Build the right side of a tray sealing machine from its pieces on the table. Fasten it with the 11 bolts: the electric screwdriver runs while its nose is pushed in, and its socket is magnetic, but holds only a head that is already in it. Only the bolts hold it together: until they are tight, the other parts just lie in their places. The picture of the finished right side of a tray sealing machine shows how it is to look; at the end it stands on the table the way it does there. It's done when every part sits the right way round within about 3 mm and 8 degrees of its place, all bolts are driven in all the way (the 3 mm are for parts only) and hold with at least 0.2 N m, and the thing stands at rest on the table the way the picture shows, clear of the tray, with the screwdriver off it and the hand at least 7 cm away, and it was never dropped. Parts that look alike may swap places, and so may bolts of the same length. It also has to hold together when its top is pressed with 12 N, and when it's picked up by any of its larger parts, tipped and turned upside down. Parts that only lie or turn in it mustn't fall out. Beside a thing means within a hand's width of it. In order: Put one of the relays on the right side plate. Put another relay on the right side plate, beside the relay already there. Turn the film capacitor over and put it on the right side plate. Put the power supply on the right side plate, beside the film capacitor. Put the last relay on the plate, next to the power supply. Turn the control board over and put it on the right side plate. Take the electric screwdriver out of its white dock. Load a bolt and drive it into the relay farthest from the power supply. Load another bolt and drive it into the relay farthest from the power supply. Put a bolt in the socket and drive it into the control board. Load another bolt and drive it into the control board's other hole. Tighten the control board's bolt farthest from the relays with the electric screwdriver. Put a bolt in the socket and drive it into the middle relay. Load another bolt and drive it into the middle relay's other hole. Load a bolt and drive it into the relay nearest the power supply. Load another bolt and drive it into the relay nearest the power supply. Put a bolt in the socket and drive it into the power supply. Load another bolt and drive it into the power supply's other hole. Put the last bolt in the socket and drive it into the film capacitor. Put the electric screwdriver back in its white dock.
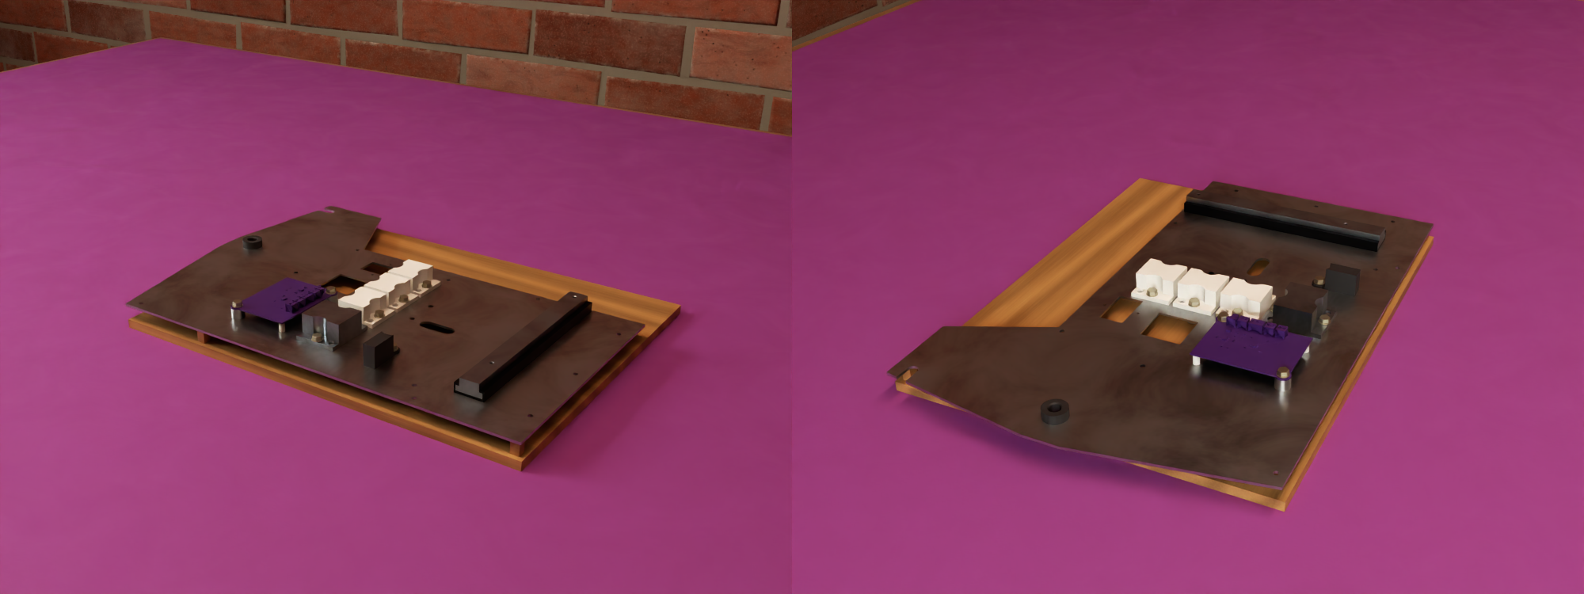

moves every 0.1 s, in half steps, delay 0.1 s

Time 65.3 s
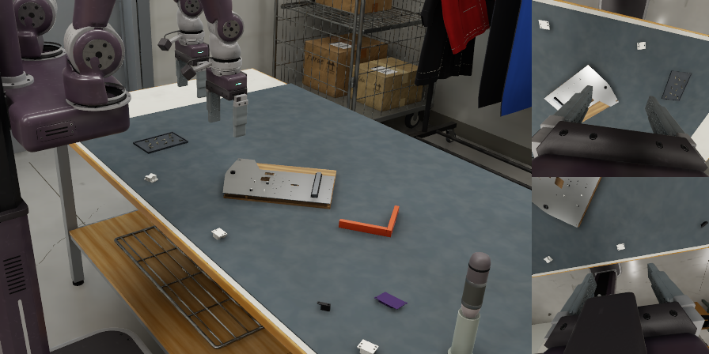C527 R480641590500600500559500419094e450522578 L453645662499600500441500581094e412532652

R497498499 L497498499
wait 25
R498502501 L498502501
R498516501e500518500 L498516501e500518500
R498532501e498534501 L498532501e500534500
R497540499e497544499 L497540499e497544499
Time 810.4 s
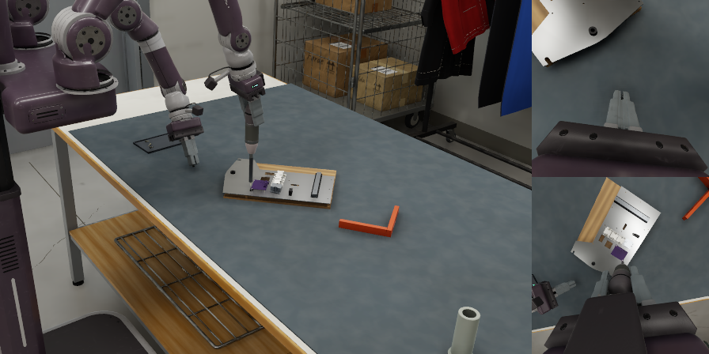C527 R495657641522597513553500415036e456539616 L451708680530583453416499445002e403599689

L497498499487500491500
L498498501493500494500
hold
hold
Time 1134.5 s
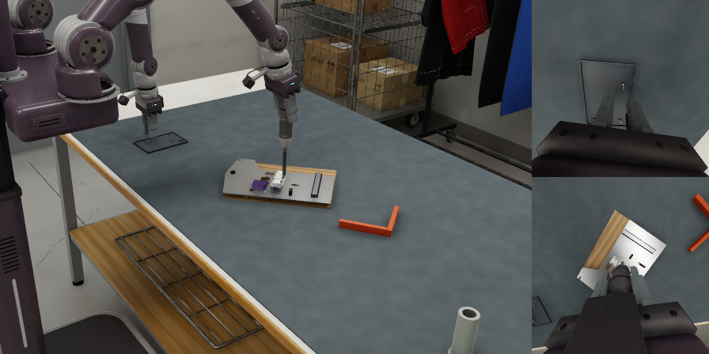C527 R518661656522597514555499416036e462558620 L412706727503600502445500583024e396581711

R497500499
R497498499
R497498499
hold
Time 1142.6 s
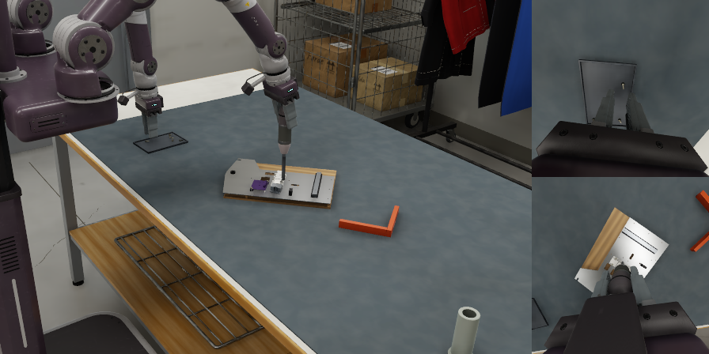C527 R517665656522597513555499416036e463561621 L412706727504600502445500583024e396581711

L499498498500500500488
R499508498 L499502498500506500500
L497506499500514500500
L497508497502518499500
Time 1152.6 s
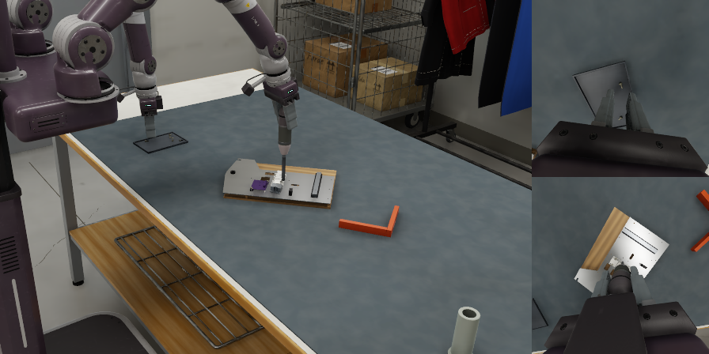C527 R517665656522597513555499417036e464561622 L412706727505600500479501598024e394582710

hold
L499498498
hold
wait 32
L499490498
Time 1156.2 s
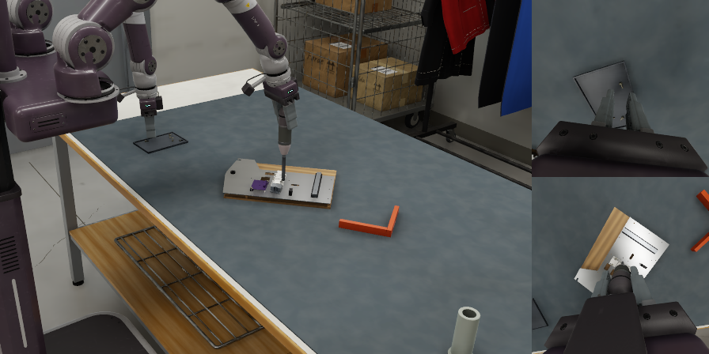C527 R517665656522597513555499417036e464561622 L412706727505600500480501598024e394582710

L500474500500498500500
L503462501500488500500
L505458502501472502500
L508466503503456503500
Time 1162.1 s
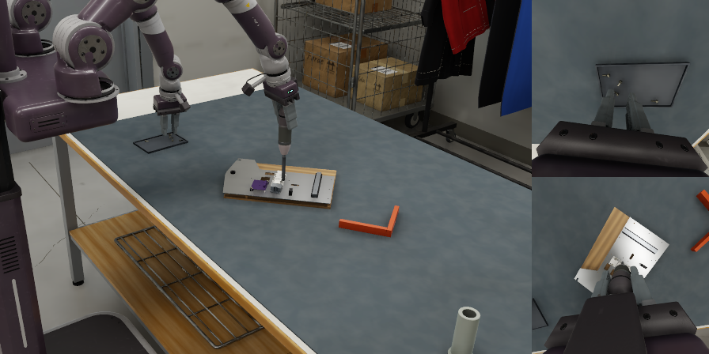C527 R517665656522597513555499416036e464561622 L425705731491598515411499454024e402589700

L500474500
L501462502498512501500
L503460501496530500500
L503470501494546501500
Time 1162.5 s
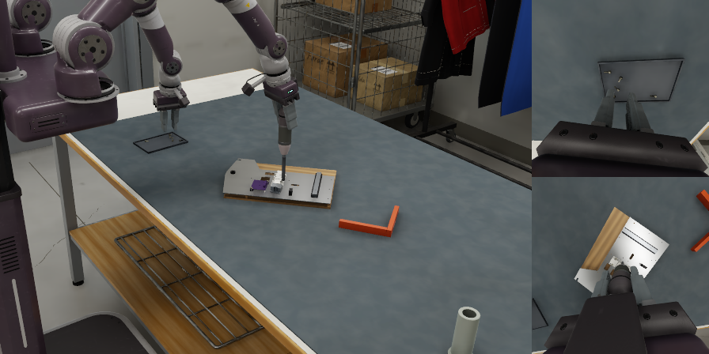C527 R517665656522597513555499416036e464561622 L425701732492599515409499458024e401585700

L502486499493554503500
L504496498491558504500
L504498500492560502500
L503498501493560499500
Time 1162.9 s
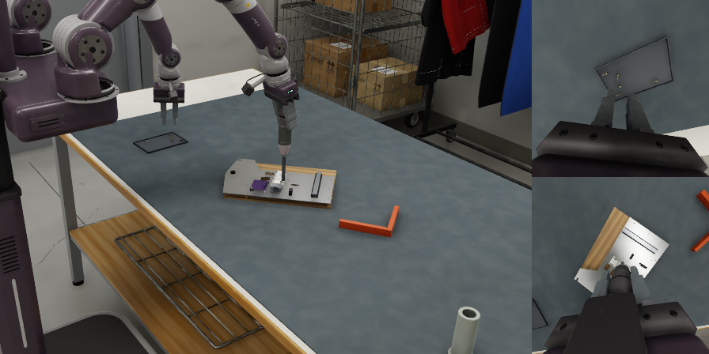C527 R517665656522597513555499416036e464561622 L426697732496599512400496497024e401580702

L502500499493558499500
L504500498496560500500
L504498498497560499500
L504498498497560497500
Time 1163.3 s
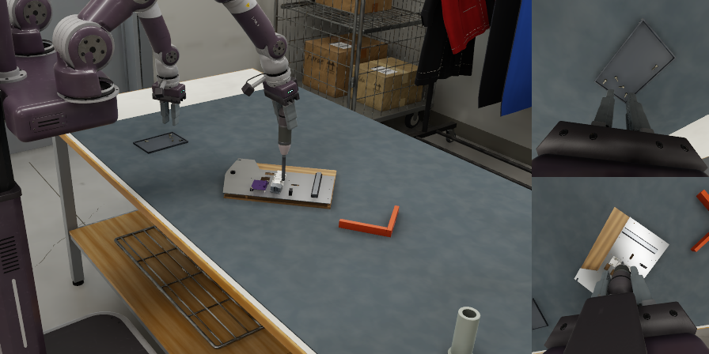C527 R517665656522597513555499416036e464561622 L427697732501600507409498541024e401579705

L504498500497560497500
L504498498498560496500
L502498499498560496500
L503498501500560496500
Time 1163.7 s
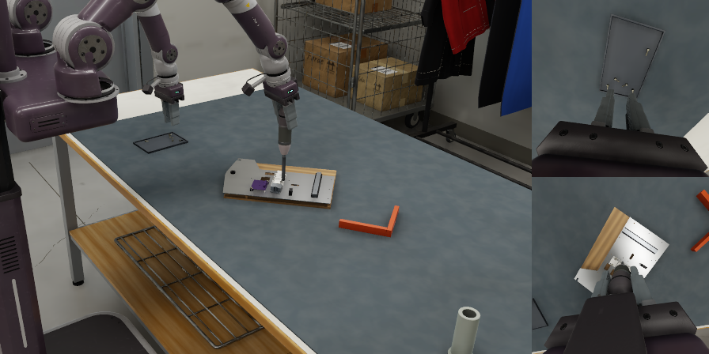C527 R517665656522597513555499416036e464561622 L428697732506600504436501577024e400578707

L504500500499560494500
L505500497501560493500
L505498497501560493500
L504498500503558492500
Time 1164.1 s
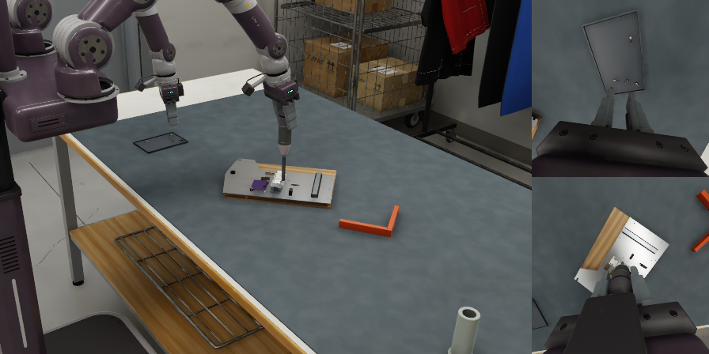C527 R517665656522597513555499416036e464561622 L429697732512599499483503598024e397580708

L504498500503556492500
L502510499504550494500
L502530499503536497500
L503540501501522497500
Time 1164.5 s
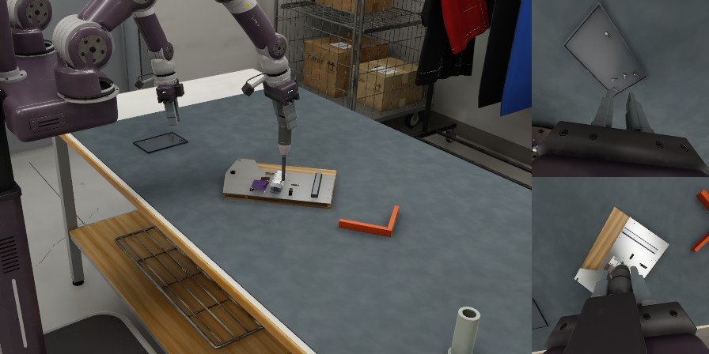C527 R517665656522597513555499417036e464561622 L430698732515599496519501598024e396582708

L503534501501510497500
L502520499
L499508498
L499500498
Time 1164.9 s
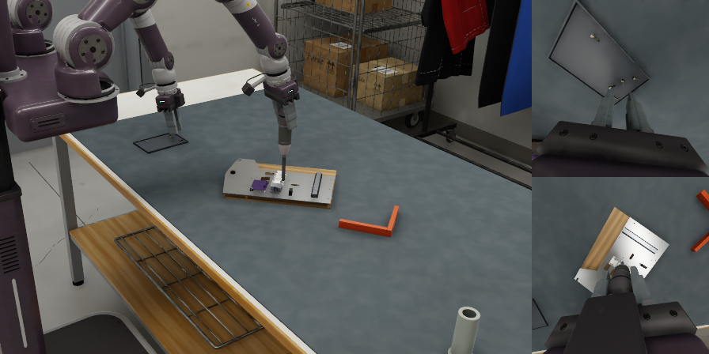C527 R517665657522597513555499417036e464561622 L431705732516599494529501596024e396589709

hold
hold
hold
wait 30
L500500500499500498487
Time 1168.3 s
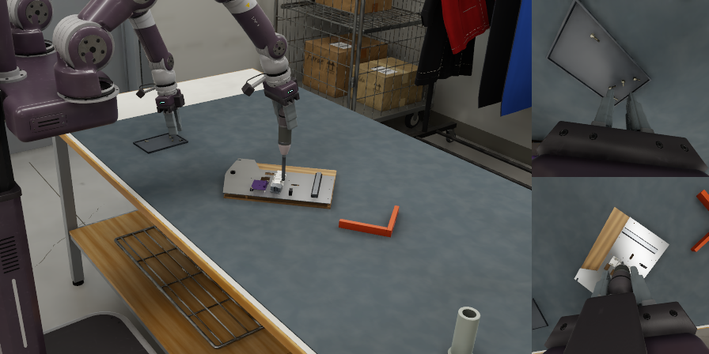C527 R517665656522597513555499416036e464561622 L431705732516598495529501596024e396589709

L498504501498500496500
L495506503500500496500
L494508501499500494500
L498508501498500492500
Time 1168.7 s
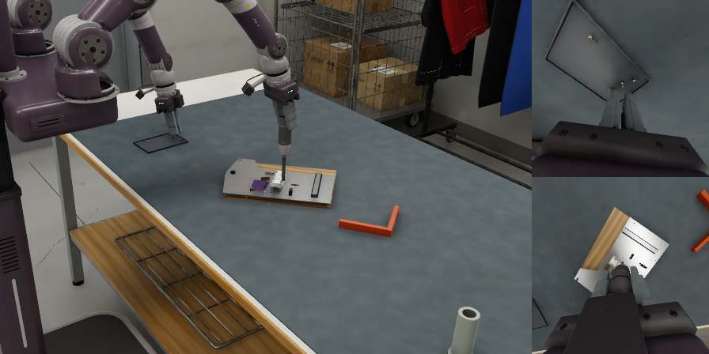C527 R517665656522597513555499416036e464561622 L430706733519598494529500596011e394591709

L497508499497500495500
L499510498498500496503
L499512498
L499506498500500500496
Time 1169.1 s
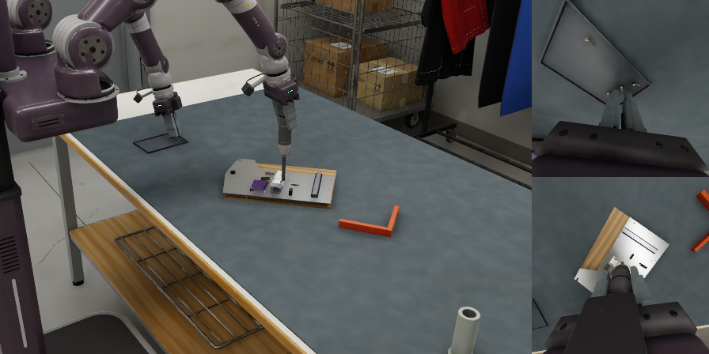C527 R517665656522597513555499417036e464561622 L430709733523597492529501596013e393593710

hold
hold
hold
hold
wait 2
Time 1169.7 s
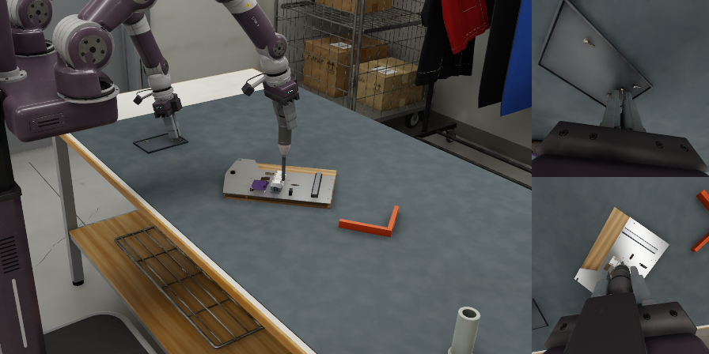C527 R517665656522597513555499416036e464561622 L430709733523597492529501596009e393594710

L500500500500500500503
L500500500500500500503
L499498498502500499495
hold
L499498498500500500500
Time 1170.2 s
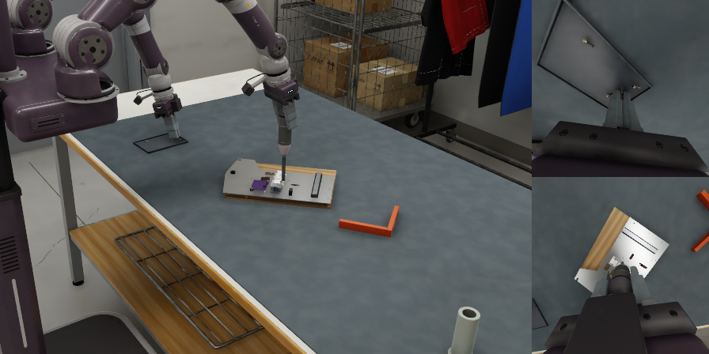C527 R517665656522597513555499416036e464561622 L430710733523597493529500596004e393594709

L497498499
L491500500
L487500500
L488498499
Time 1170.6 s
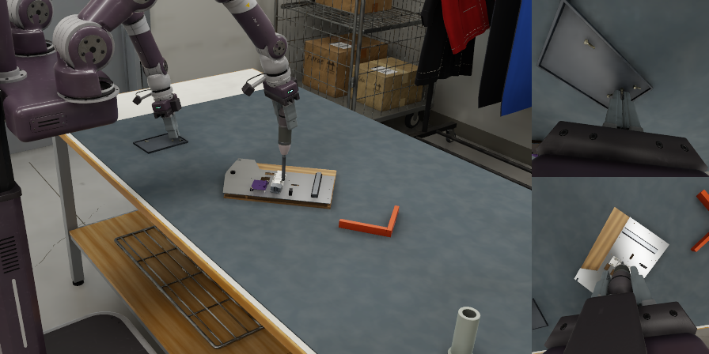C527 R517665656522597513555499416036e464561622 L429710733523597493529500596004e392594710

L488498497
L488498497
L488498499
L488498499
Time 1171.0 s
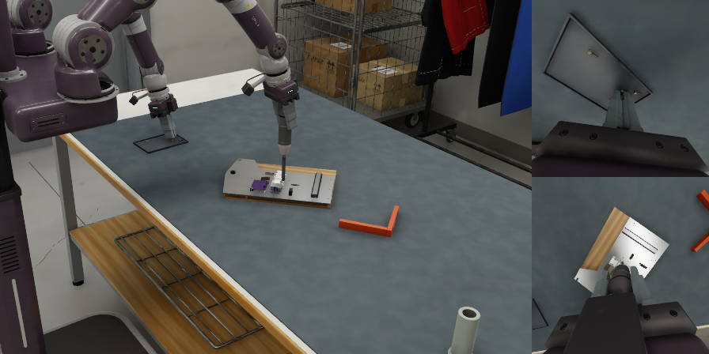C527 R517665656522597513555499417036e464561622 L426710732523597493529500596004e390594710

L490500498501500502500
L495500498502500504500
L497500497502500508500
L497500497502500508500
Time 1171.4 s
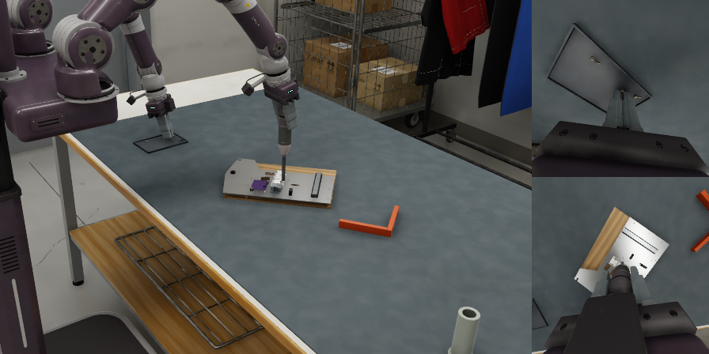C527 R517665656522597513555499417036e464561622 L424710732521598493529500596004e391593710

L496500500503500507500
L496500500504500509500
L497500499502500508500
L497500499501500506500
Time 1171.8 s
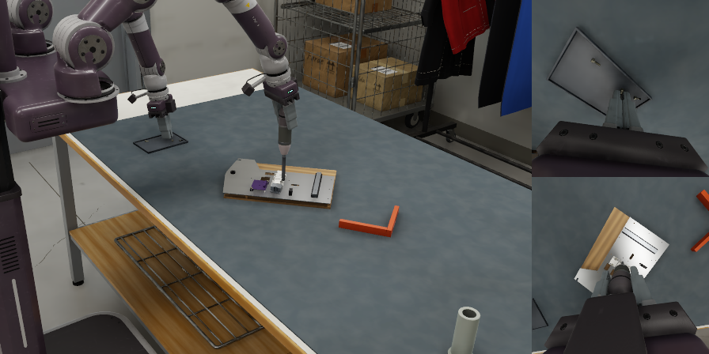C527 R517665656522597513555499416036e464561622 L424710732515599495529500596004e393592710

L496498500503500505500
L495498498503500507500
L497498499503500507500
L497500497503500505500
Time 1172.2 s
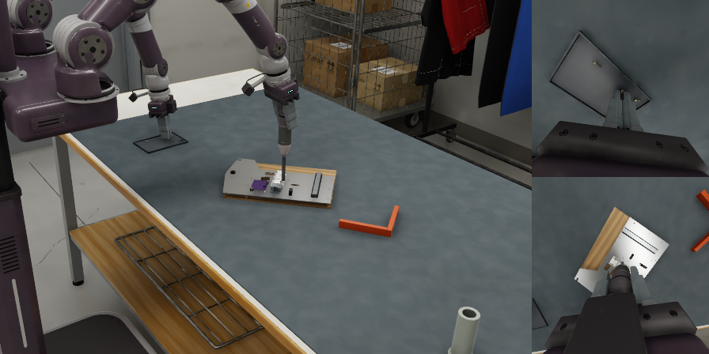C527 R517665656522597513555499417036e464561622 L423710732510599497529500596004e395591710

L497500499503500505500
L497500499501500506500
L499500498500500504505
hold
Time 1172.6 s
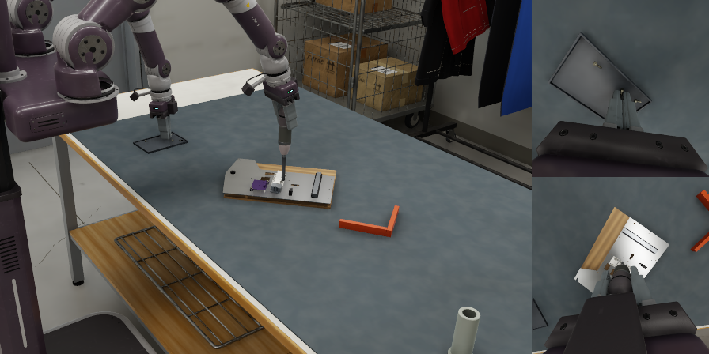C527 R517665656522597513555499417036e464561622 L422710732506600498529501596004e397591710

L501500497501500502500
L501506497
hold
L499498498
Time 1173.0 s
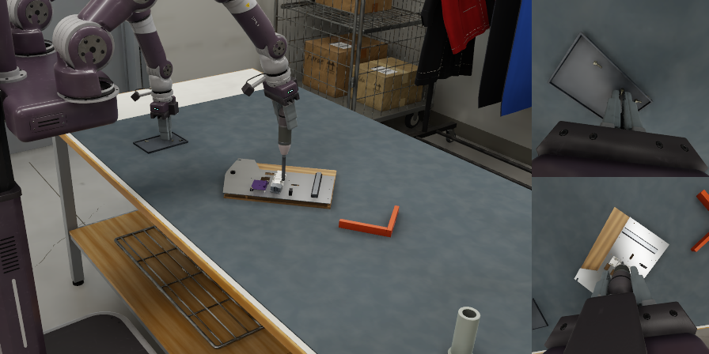C527 R517665656522597513555499417036e464561622 L423711732504600498529501596008e397592710

hold
hold
hold
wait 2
L500500500500500500492
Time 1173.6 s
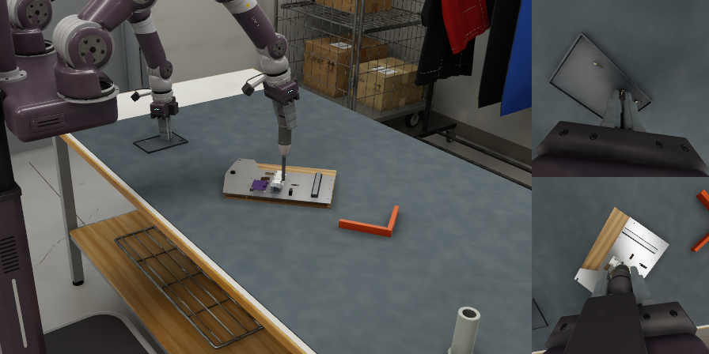C527 R517665656522597513555499417036e464561622 L423711732504600498529501596008e397592710

hold
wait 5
L499498498
hold
hold
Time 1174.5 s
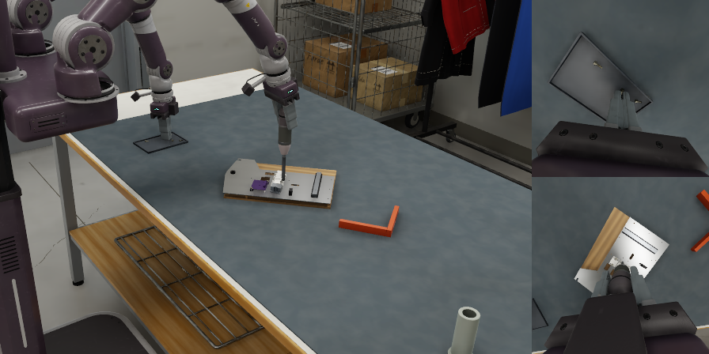C527 R517665656522597513555499416036e464561622 L423711732504600498529501596002e397592710

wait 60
R497502499 L499488498
R497490499 L499472498
R498478496 L498454496
R498472496 L498436496499498498500
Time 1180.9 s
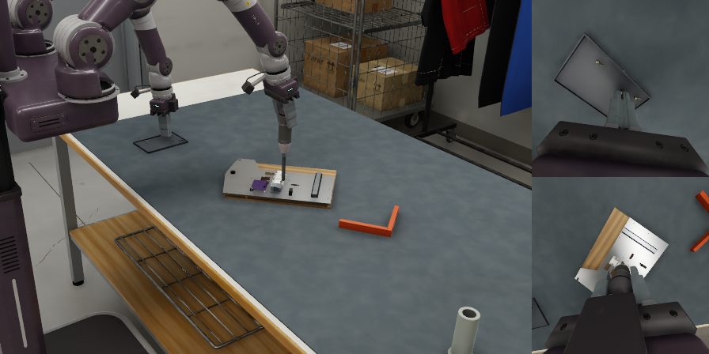C527 R517664656522597513555499417036e463560621 L423707732505600498529500596002e397589709

R495458498 L500440487495484498500
R490448498 L507462472487464495500
R472452495507496506500 L516484462483450492500
R445466490514490511500 L518494459481446493500
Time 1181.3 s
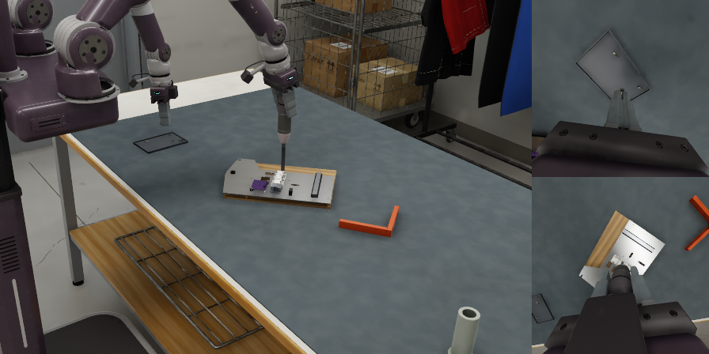C527 R516655656522597515555500417036e461555620 L424697728508599494511505599002e396579708

R425478486518486516500 L518498457480446494500
R418482485519486518500 L518498457480444494500
R416484484519486518500 L518498457478444495500
R416484486521486517500 L518500457476446496500
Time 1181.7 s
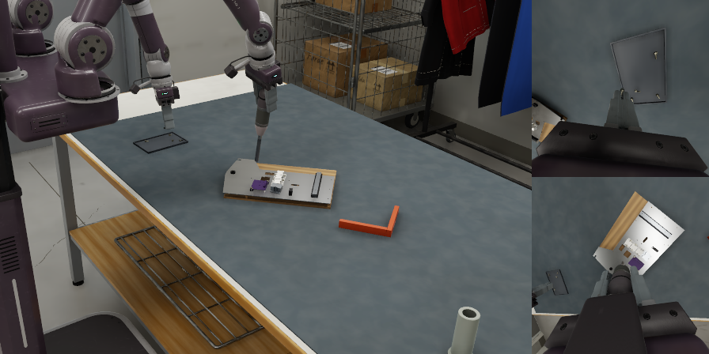C527 R500651654509595529562518424036e456546613 L428696719516598485470519593002e396578706

R417484487521486517500 L518500459475446498500
R417486487521486517500 L518498459473446499500
R418488489520486515500 L518496459471448500500
R423492496519488513500 L518496459472450502500
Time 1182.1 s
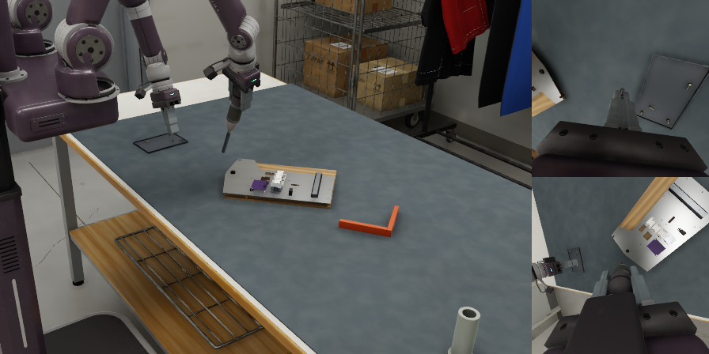C527 R483649651494590544566536434036e450542607 L433696710525594475436535569002e396579704

R435500508513492509500 L516496458471450504500
R450512521507496506500 L516496458469448505500
R465516525503498503500 L518498457468450506500
R477512522 L517498459466452507500
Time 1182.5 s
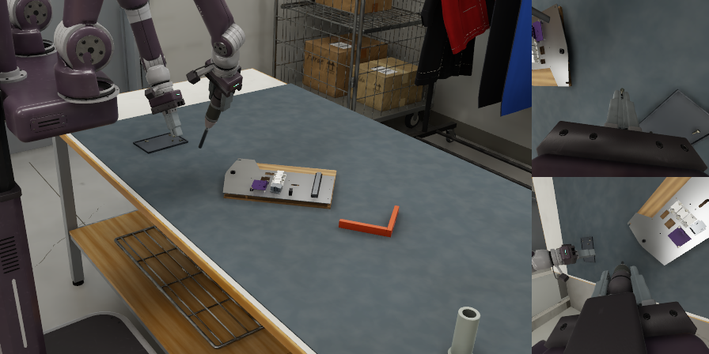C527 R470650654487585550567545441036e446542606 L437696701532589467415543531002e397580703

R486506513 L516496458466452507500
L516496458467452509500
R497496497 L515496456466454511500
L515496456464456512500
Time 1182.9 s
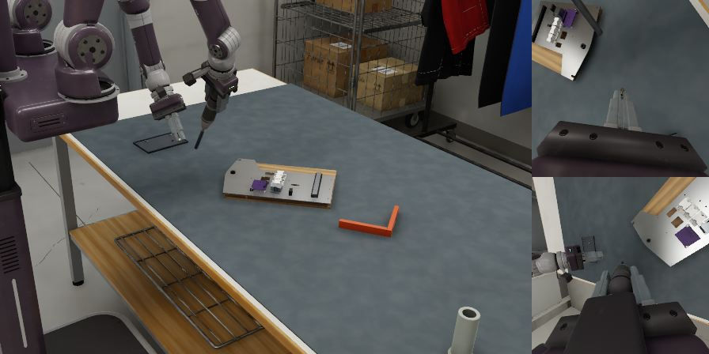C527 R468652656487585551567545441036e445544608 L441695691541581457409537483002e400583702

L517496459462456513500
L517494461460458514500
L516494462462460513500
L514496463465462514500
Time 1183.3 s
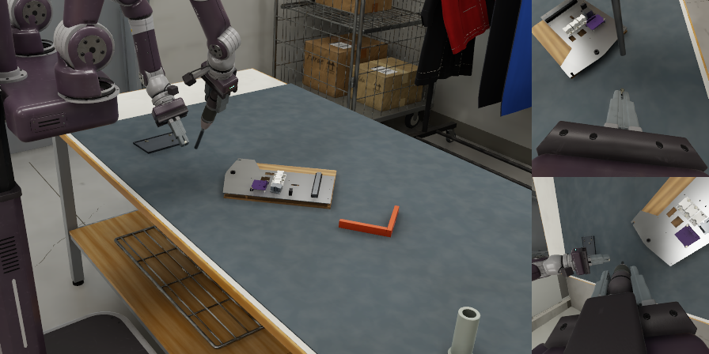C527 R468652656487585551567545441036e445544608 L444694683546573450415520450002e402585701

L514502458470470512500
L518510452477480508500
L516514458487488506500
L509514472
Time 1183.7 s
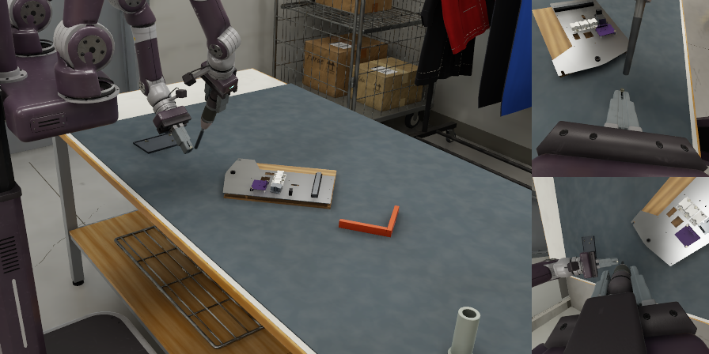C527 R468652656487585551567545441036e445544608 L448696674551567445426501432002e405589698

L503508483
L501502493499500498500
hold
hold
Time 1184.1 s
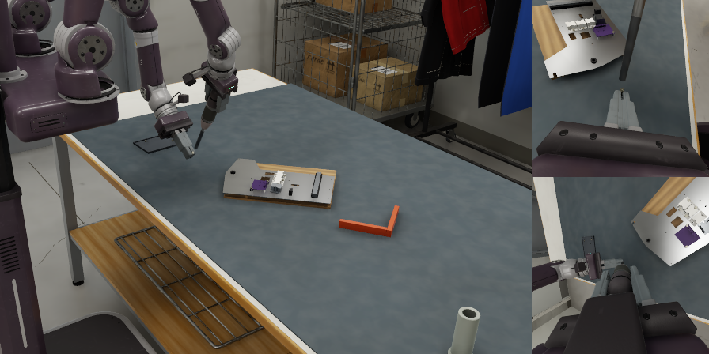C527 R468652656487585551567545441036e445544608 L450698671551566445427500431002e407592695

hold
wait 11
R493500499
R487504500
R487508501
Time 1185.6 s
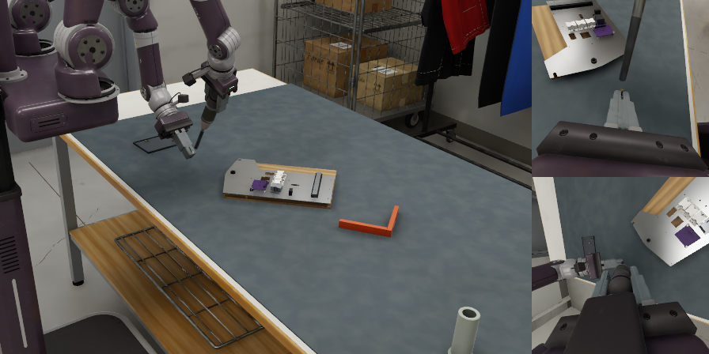C527 R468652656487585551567546441036e445544608 L450698671551566445427500432002e407592695

R493508503
R495506504 L498496501
R496504502
R496500500 L497498499
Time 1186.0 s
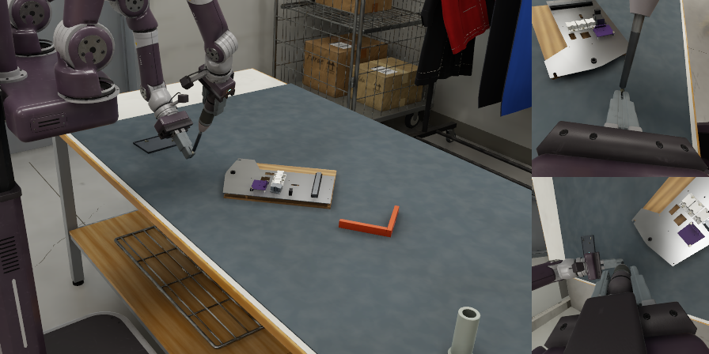C527 R466655657487585551567545441036e445546609 L450697671551566445427500431002e406592696

R496498500
R496498500
hold
hold
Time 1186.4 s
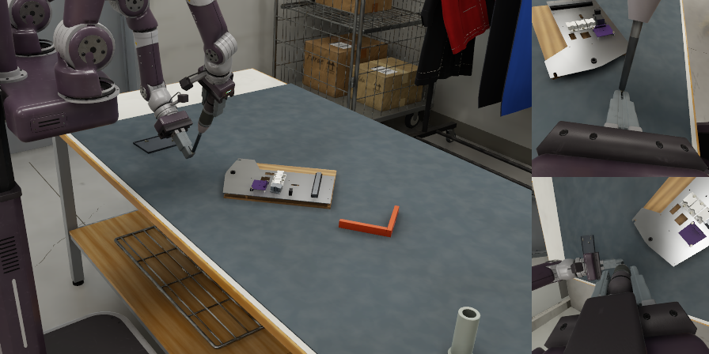C527 R466655658487585551567545441036e445546609 L449697671551566445427500432002e406592696

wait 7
R497498499
R496500500
R496502500
R494504501
R494506501
